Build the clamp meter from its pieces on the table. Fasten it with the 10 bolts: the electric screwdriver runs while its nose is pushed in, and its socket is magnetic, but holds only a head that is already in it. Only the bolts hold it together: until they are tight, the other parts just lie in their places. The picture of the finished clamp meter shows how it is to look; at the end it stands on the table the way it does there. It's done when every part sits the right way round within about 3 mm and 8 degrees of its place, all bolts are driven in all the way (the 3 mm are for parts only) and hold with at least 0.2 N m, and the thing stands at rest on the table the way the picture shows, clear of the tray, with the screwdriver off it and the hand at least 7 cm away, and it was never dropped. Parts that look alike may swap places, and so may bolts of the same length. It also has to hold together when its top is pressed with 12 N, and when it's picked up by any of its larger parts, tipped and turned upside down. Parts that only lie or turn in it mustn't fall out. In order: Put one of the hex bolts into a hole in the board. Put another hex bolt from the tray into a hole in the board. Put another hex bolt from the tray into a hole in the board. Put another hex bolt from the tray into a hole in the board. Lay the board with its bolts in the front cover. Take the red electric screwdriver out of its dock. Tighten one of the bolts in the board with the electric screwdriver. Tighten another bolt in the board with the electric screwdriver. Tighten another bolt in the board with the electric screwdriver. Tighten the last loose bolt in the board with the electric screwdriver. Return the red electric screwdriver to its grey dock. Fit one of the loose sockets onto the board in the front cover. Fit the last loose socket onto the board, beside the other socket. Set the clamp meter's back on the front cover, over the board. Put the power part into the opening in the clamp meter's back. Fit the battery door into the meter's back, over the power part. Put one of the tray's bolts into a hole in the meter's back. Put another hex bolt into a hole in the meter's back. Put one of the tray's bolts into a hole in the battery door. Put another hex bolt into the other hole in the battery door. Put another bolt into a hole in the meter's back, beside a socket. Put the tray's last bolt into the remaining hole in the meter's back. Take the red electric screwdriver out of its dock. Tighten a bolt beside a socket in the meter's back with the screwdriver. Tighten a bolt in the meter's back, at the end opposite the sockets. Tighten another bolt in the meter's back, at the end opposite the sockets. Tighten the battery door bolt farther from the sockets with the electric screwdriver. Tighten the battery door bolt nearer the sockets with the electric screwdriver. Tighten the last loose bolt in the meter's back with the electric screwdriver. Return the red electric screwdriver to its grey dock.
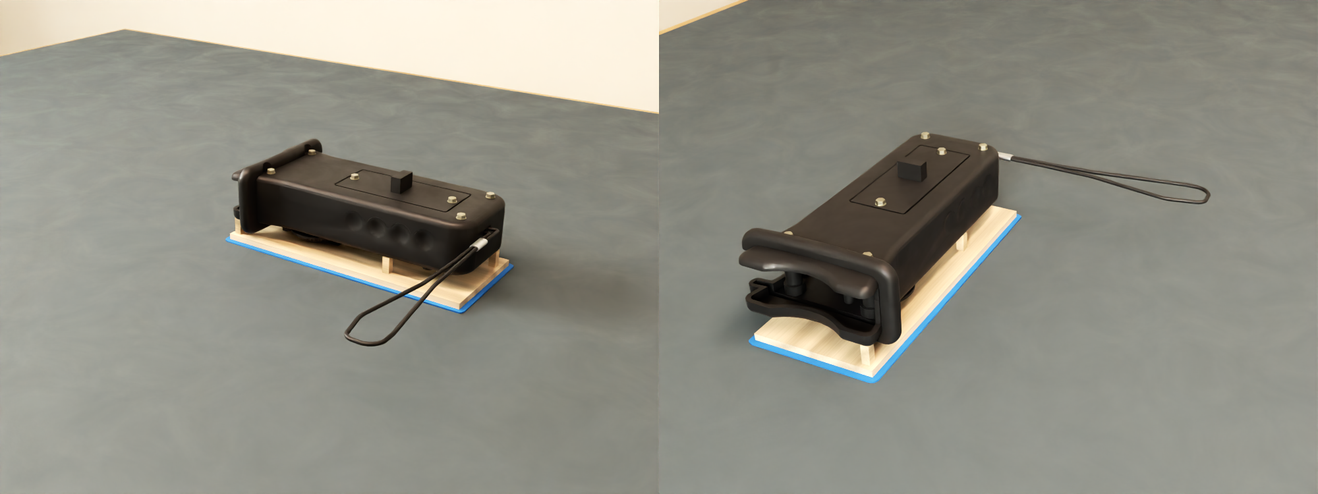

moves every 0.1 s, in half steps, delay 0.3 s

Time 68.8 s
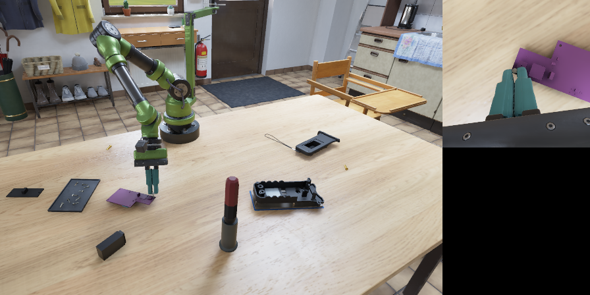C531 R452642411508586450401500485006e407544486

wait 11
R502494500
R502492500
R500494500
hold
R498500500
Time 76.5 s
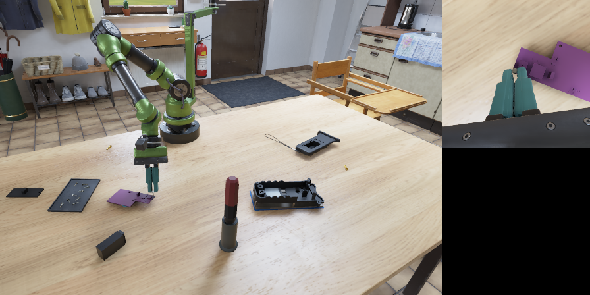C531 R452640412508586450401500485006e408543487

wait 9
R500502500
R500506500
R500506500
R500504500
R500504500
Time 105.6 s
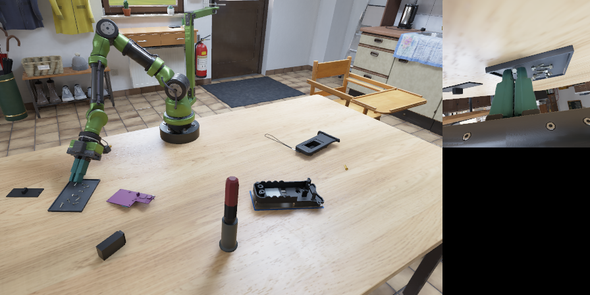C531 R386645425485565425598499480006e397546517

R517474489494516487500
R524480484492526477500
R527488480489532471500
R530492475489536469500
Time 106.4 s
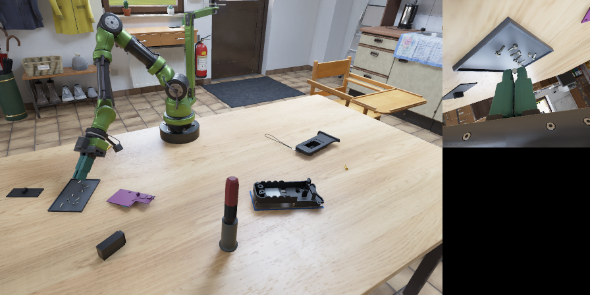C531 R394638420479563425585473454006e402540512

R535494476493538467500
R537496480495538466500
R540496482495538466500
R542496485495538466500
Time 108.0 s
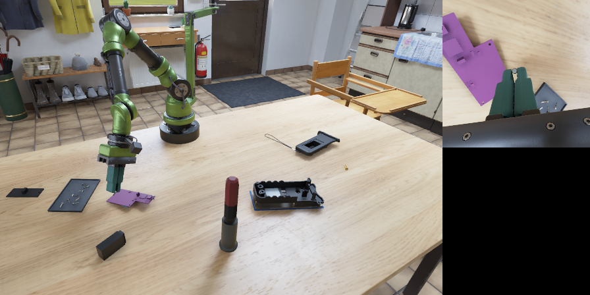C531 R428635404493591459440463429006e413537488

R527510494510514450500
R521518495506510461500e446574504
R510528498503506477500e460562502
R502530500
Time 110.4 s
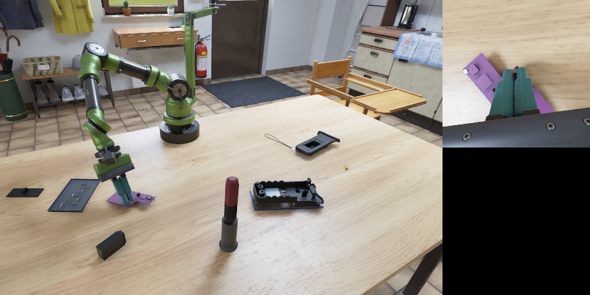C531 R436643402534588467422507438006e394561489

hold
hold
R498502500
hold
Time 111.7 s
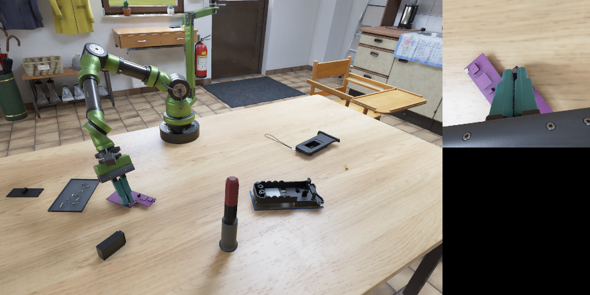C531 R436643402534588467422507438006e394561489

hold
hold
hold
hold
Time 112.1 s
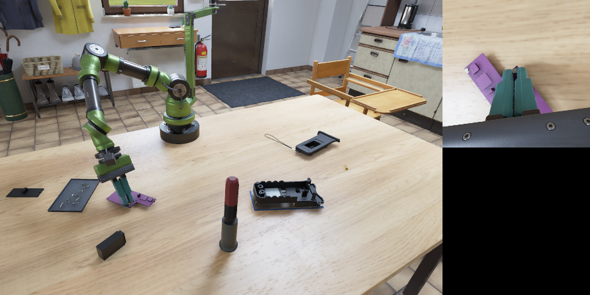C531 R436643402534588467422507438006e394561489

R500498500
R500496502
hold
hold
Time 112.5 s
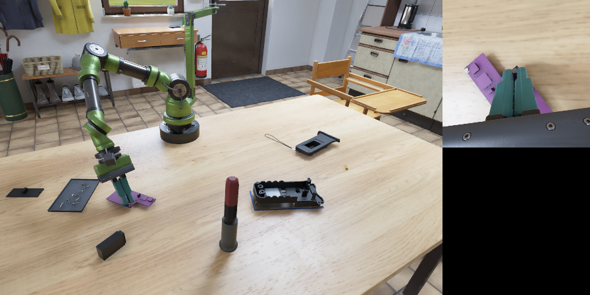C531 R436643402534588467422507438006e394561489

hold
R498500498
hold
R500502500
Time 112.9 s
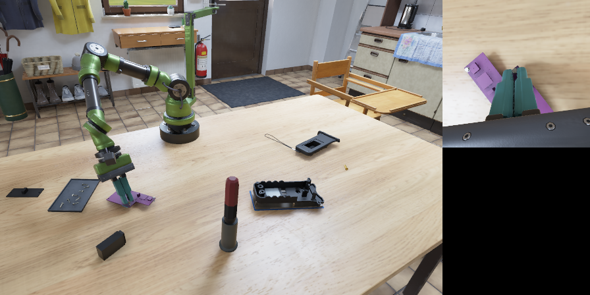C531 R436643402534588467422507438006e394560489

hold
R502502500
hold
hold
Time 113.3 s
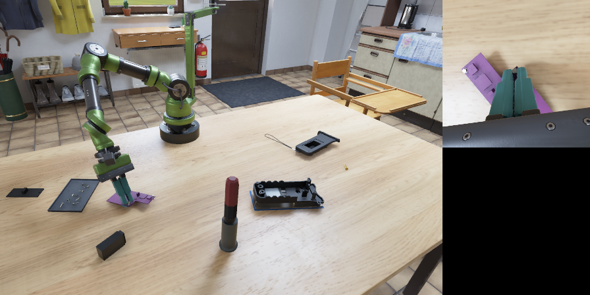C531 R436643402534588467422507438006e394561489

hold
hold
hold
hold
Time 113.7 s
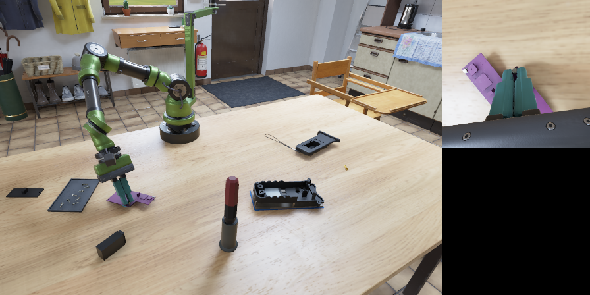C531 R436643402534588467422507438006e394561489

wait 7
R500500500500500500514
R500500500500500500505
hold
hold
hold
hold
hold
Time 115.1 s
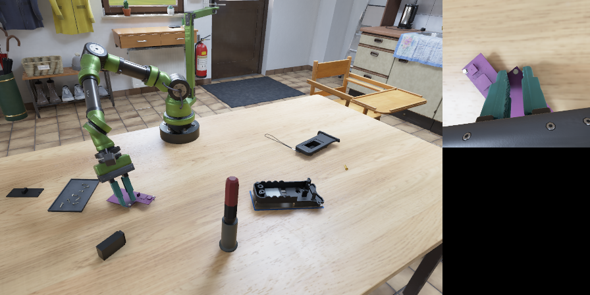C531 R436643402534588467422507438019e394561489

hold
hold
hold
hold
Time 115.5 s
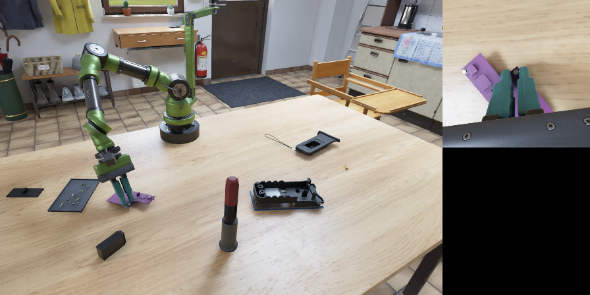C531 R436643402534588467422507438011e394561489

hold
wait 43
R500494500
R498484500
R492476501501498504504
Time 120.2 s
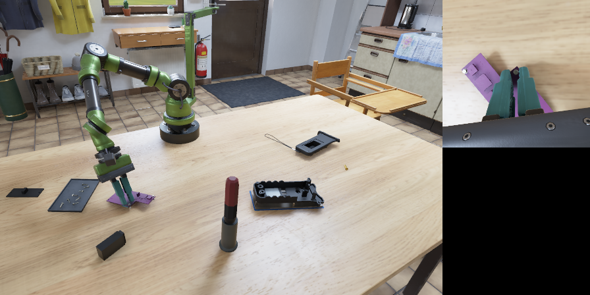C531 R436643402534588467422507438011e394561489

R483472507500492514500
R475478510500484524500
R466490515500476536500
R460496518503472544503
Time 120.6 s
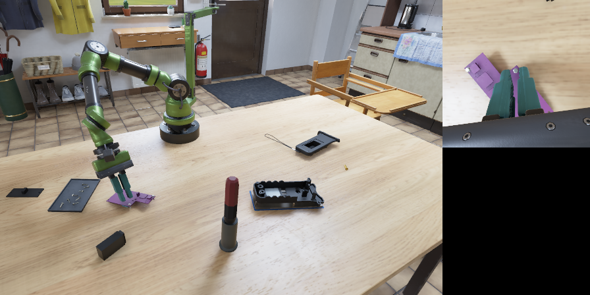C531 R434638403530590468423503436011e395557490

R455498521505470548497
R453498522506468550500
R453496522508466549500
R453494522509466547500
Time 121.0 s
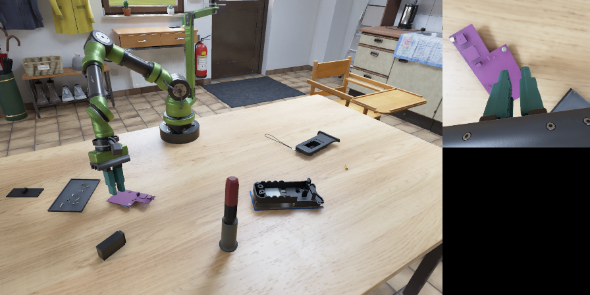C531 R427637406511596473437485424015e399551490

R453492524511468547500
R453492526515468546500
R453492526517468546500
R453492524517468544500
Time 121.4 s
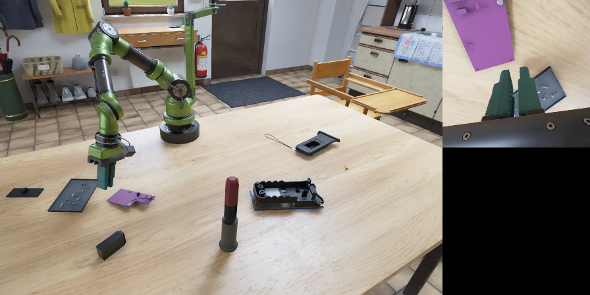C531 R416636411481596477467472410012e405544489

R455492525519470544500
R457490525521470541500
R457488523522472539500
R463498520519476533500
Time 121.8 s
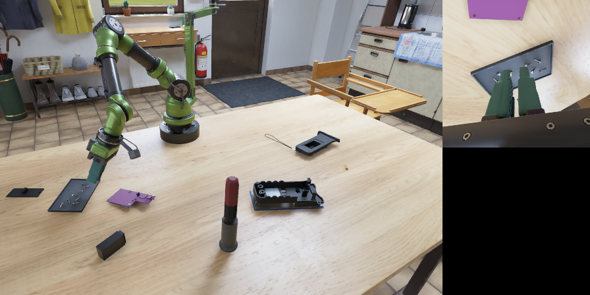C531 R406634417455587481500478402012e410540488

R472514515514484524500
R483526509508490513500
R494532503505496505500
R498528500
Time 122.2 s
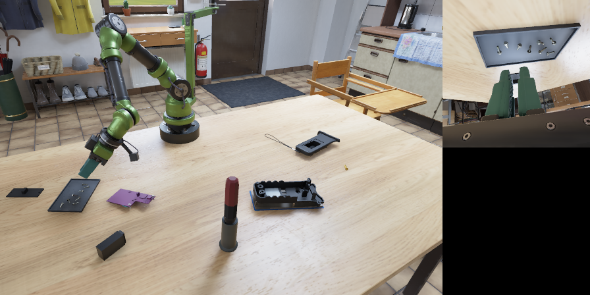C531 R397633421436575482524497403012e413538487

hold
hold
R502500500
hold
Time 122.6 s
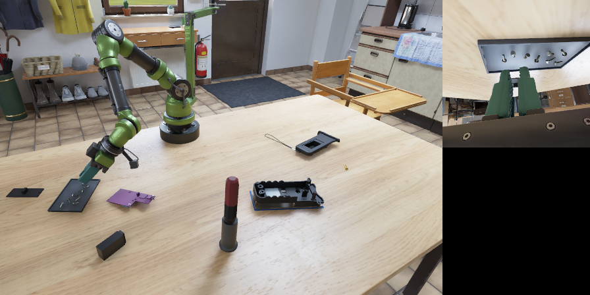C531 R395639422433572482527501404012e411542483

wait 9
R500508500
R500520500
R500526500
R500524500e484522490
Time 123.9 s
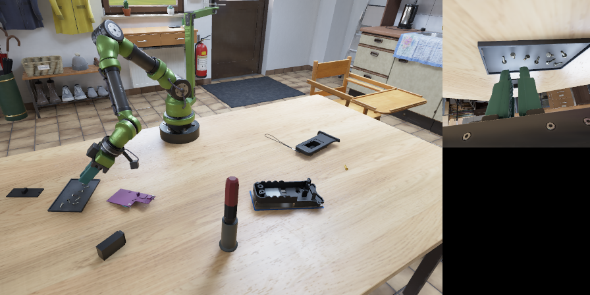C531 R396639422433572482526501404012e411543483

R500518500
hold
hold
R500502500500500500488
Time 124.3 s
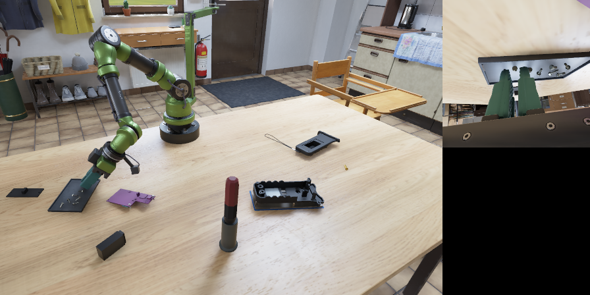C531 R396645422433572482526501404012e409546480

hold
hold
hold
hold
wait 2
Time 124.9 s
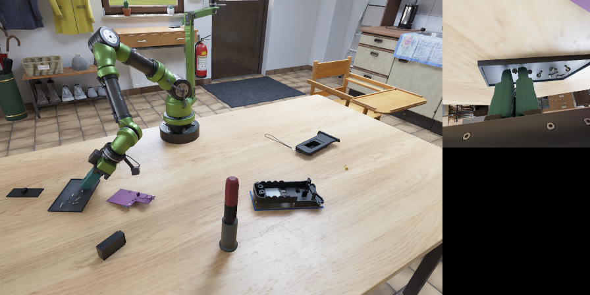C531 R396645422433572482527500404007e408547480

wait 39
R498492500
R498480500
R502472500501508492500
R510472500505518481500
R516478498507526469500
R521486495508534458500
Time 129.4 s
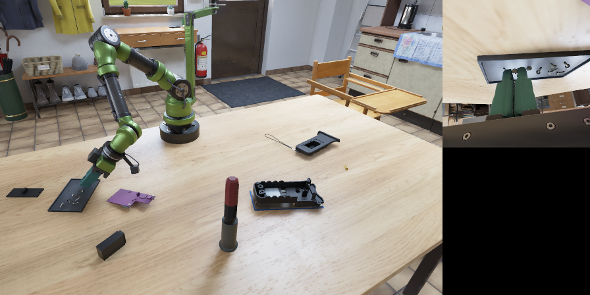C531 R395643422433572482526501404006e409546481

R525494494505540453500
R529498493500542451500
R529502491498542452500
R527504490495542452500
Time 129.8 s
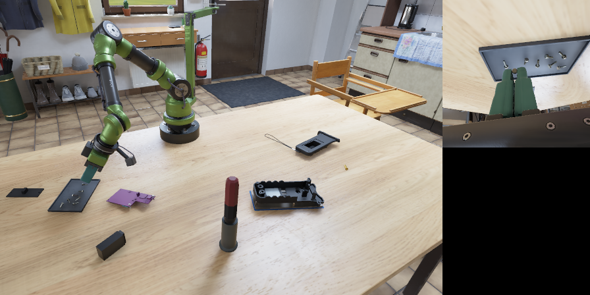C531 R400638421453588500503501400006e408544484

R528506487491540453500
R528506485487540454500e452544530
R528506483483542454500e446552541
R528508483479542455500e445558549
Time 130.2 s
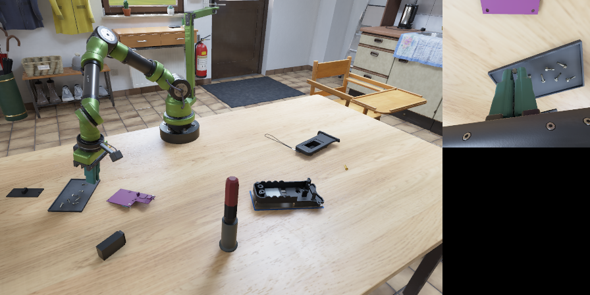C531 R406638419490599506472503404006e402550486

R527510482475540457500e450562554
R523510478473540460500
R519512479472538466500
R517516481473534472500
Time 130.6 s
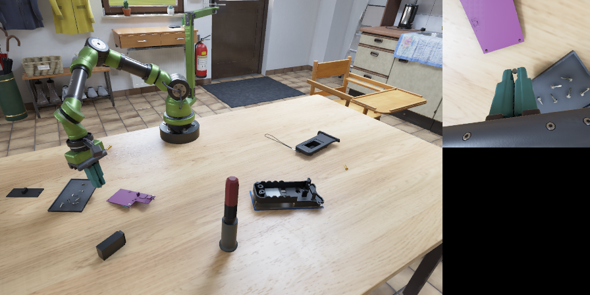C531 R411639416521598493448505415006e393559493

R514514486478526477500e484528539
R509512491483520484500
R505506495489512492500
R502502500495504497500
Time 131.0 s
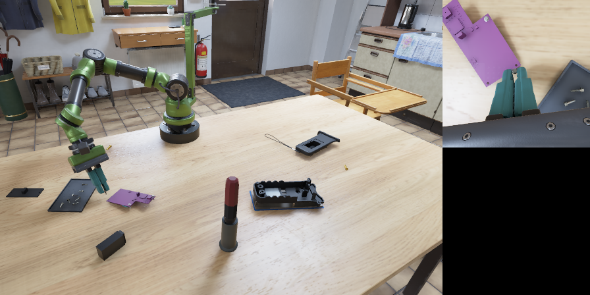C531 R416642411539585465427506432006e385570505

hold
hold
hold
hold
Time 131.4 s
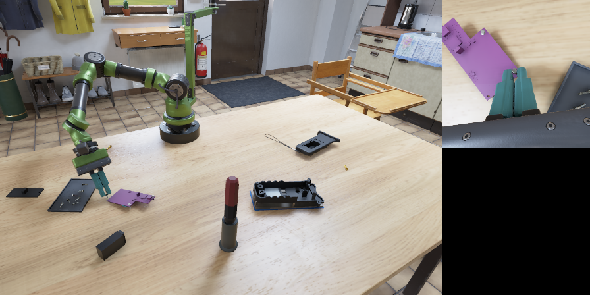C531 R417644410542578454421507439006e384573509

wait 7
R500504500
R502510500
hold
hold
hold
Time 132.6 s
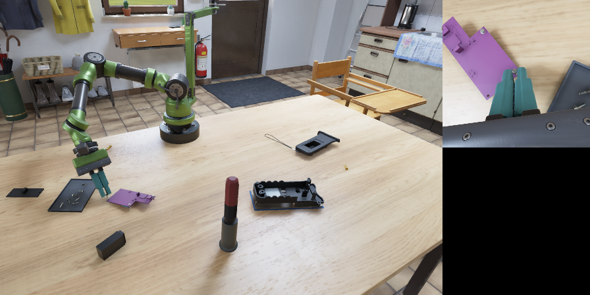C531 R417644410542578454421507439006e384573509

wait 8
R500502500
hold
R500504500
R500504500
R500504500
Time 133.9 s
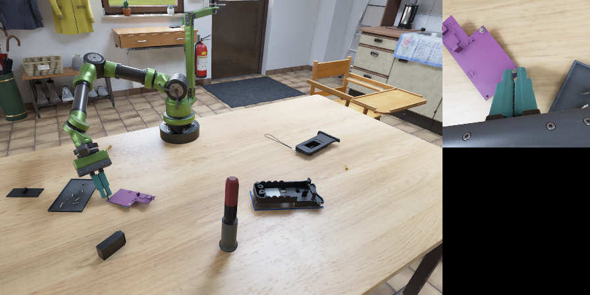C531 R418645410542578454421507439006e384573509

hold
R498500498
R498500498
R500502498
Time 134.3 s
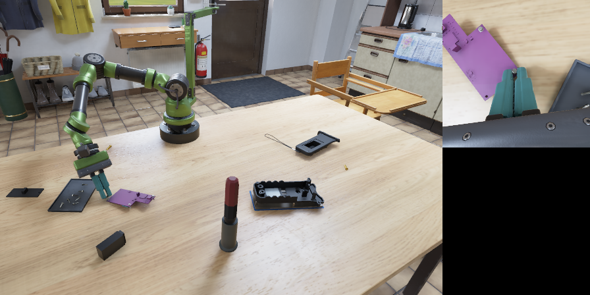C531 R418646410542578454421507439006e384574509

R502502500
R502504502
hold
hold
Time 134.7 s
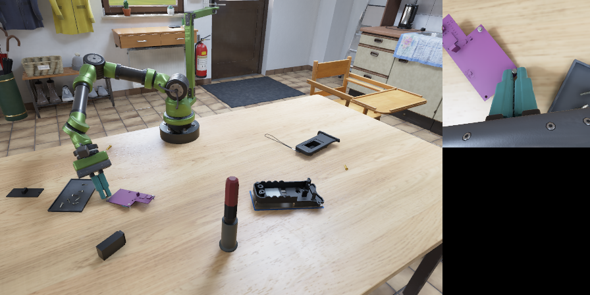C531 R417646410542578455421507439006e384574509

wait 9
R502504502502500500514
R502504502502500500505
hold
hold
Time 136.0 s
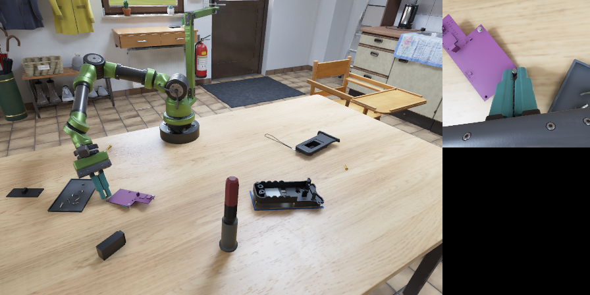C531 R417646410542578454421507439006e384574509

hold
hold
hold
hold
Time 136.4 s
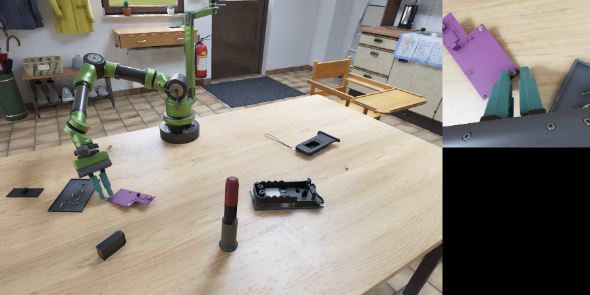C531 R417646410542579454421507439011e384574509

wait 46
R502502500
R500490502
R498478502500498500504
R492474503507494505500
R489476508516490514500
R483484511524482525500
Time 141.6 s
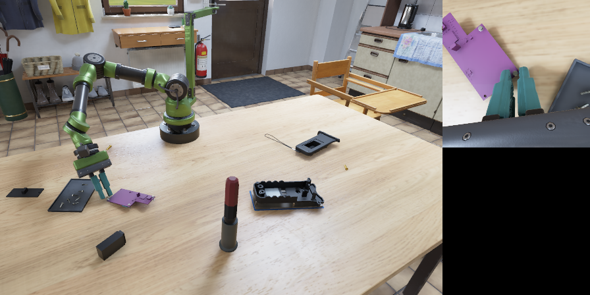C531 R417644410542579455421507439011e384573509

R478492512531474532497
R474494514536470537500
R472494517537470543500
R470490513534470547507
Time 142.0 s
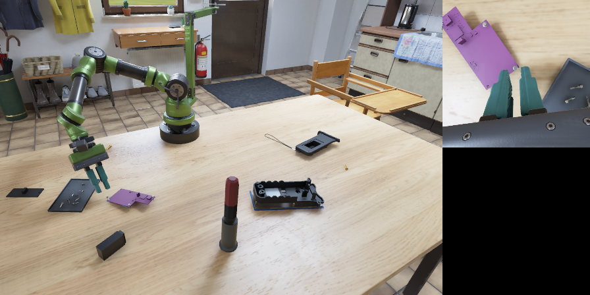C531 R415640412536587467426506433015e387566504

R467488511530468548500
R465488510528468550500
R465486508524468551500
R465484508521468553500
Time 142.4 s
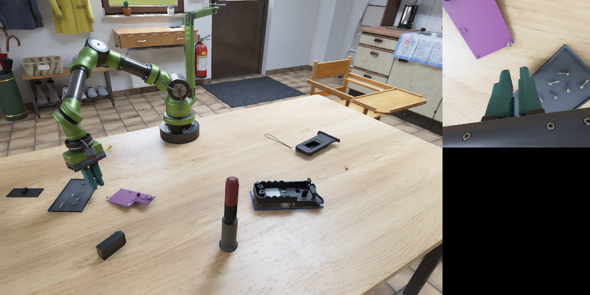C531 R409639415510599498441505419012e396556489

R465484508519470554500
R467484507516470552500
R470486505512472549500e517498479
R478500501508480537500e498516484
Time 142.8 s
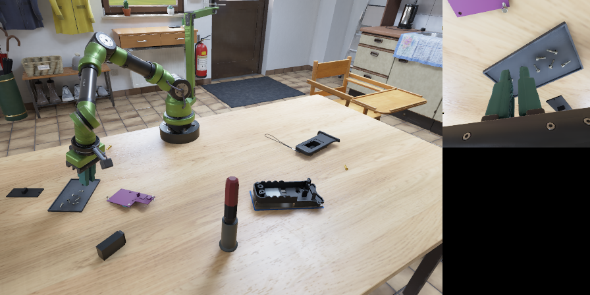C531 R401636417470594514462502408012e406550479

R486518500504486526500e490528485
R494528501502492514500
R500532500e486528490
R502520500
